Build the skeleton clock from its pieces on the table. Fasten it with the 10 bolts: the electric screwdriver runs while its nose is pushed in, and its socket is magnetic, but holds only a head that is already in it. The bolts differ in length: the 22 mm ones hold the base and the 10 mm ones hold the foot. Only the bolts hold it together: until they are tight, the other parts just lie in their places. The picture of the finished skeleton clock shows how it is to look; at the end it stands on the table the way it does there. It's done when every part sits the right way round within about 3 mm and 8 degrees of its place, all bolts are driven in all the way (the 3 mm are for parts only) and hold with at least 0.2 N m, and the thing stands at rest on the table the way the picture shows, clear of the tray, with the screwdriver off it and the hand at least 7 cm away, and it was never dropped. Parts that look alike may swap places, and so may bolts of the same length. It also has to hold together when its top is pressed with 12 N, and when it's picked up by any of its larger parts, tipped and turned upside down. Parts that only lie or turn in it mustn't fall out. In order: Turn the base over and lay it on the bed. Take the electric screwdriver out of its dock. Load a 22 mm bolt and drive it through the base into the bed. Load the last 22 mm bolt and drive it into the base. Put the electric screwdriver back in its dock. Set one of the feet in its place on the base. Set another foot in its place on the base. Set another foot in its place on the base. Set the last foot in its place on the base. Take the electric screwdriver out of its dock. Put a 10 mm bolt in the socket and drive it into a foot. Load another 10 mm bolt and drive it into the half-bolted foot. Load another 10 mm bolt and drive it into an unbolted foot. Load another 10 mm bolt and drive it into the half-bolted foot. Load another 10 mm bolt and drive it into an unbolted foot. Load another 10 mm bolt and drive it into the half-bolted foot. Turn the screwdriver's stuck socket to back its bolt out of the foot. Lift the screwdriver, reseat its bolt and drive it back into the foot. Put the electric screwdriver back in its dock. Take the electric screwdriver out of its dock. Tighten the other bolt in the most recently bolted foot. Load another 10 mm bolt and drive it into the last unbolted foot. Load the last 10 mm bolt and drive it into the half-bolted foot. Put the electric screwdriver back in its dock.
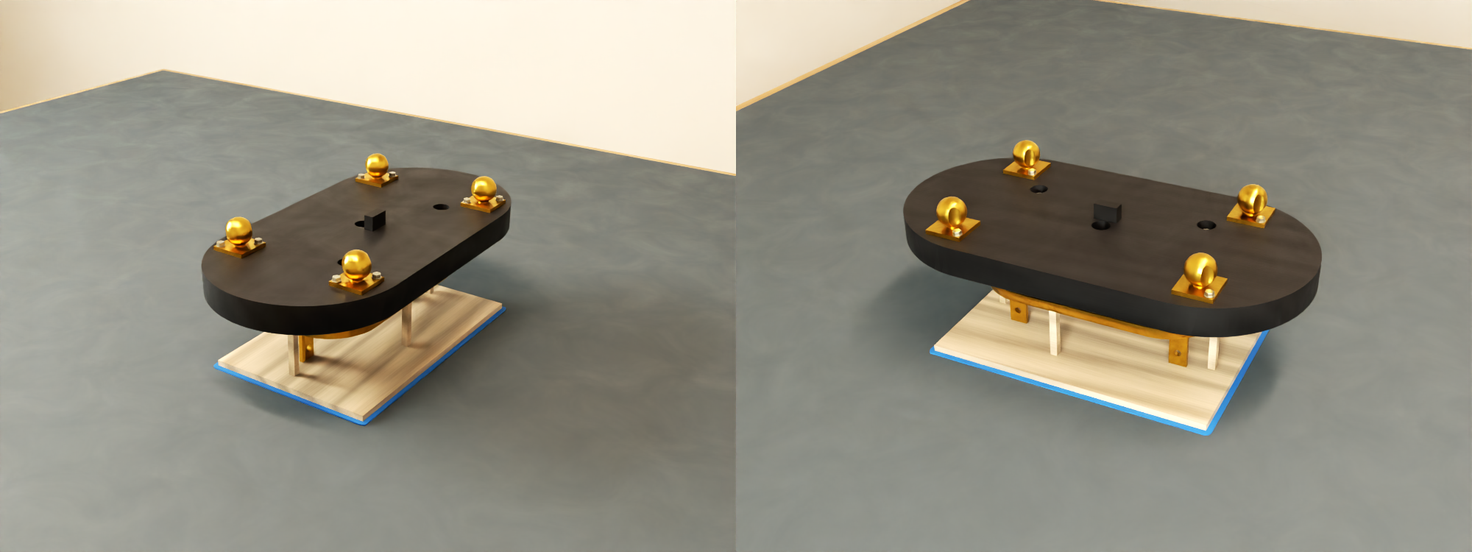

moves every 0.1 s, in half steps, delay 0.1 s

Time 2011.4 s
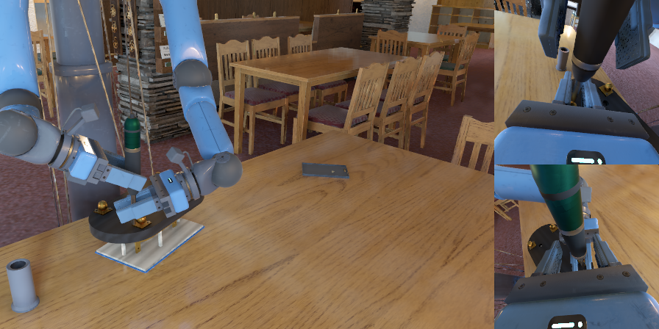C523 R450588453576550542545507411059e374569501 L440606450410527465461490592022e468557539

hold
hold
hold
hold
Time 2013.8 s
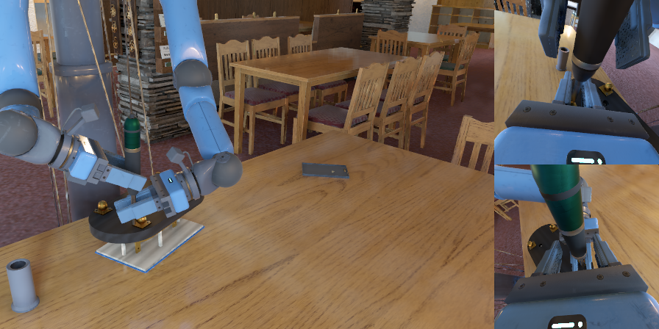C523 R450588453576550542545507411059e374569501 L440606450410527465461490592022e468557539

hold
hold
hold
hold
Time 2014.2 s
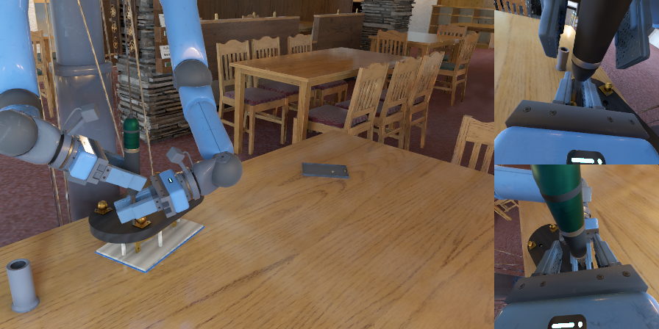C523 R450588453576550542545507411059e374569501 L440606450410527465461490592022e468557539

hold
hold
hold
hold
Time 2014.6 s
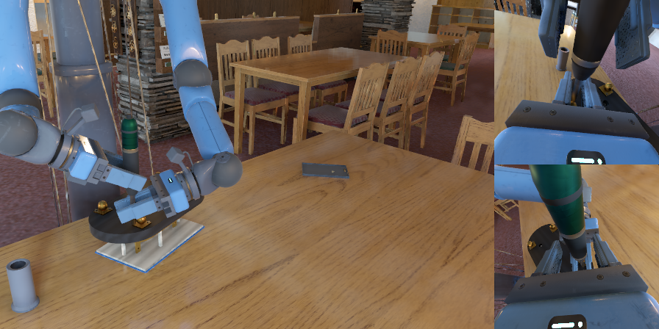C523 R450588453576550542545507411059e374569501 L440606450410527465461490592022e468557539

hold
hold
hold
hold
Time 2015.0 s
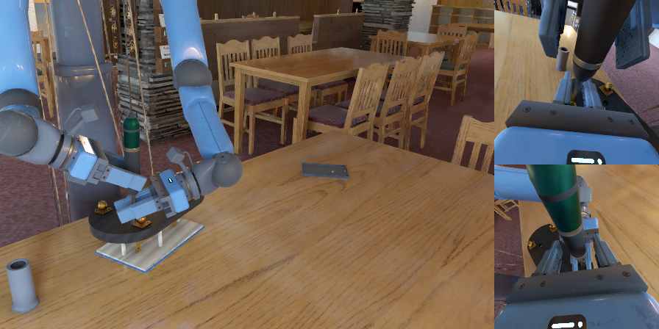C523 R450588453576550542545507411059e374569501 L440606450410527465461490592022e468557539

hold
hold
hold
hold
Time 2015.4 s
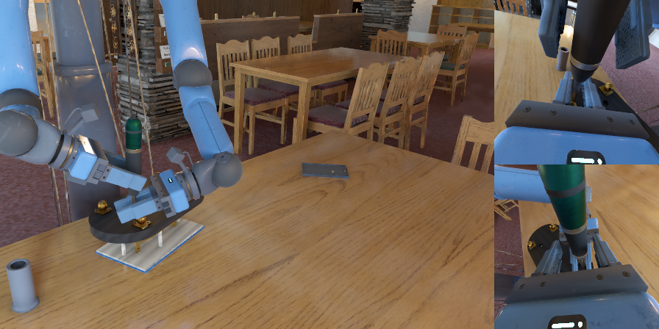C523 R450588453576550542545507411059e374569501 L440606450410527465461490592022e468557539

hold
hold
hold
hold
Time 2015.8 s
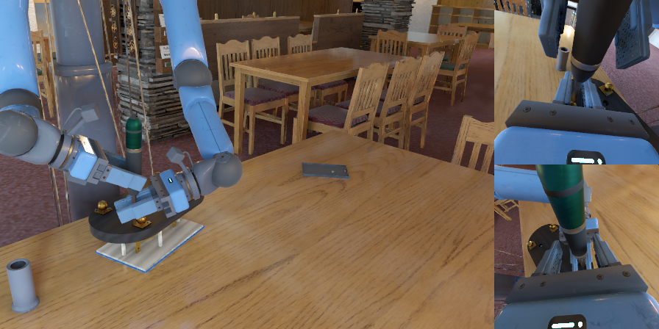C523 R450588453576550542545507411059e374569501 L440606450410527465461490592022e468557539

hold
hold
hold
hold
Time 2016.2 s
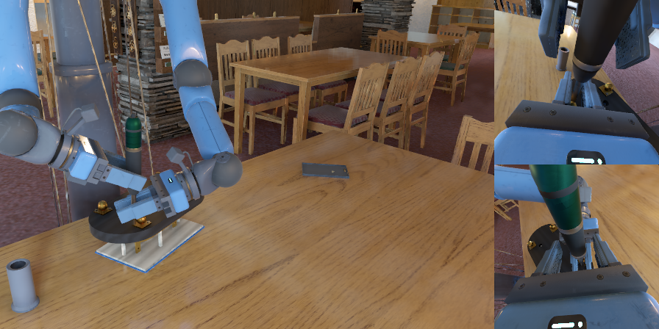C523 R450588453576550542545507411059e374569501 L440606450410527465461490592022e468557539

hold
hold
hold
hold
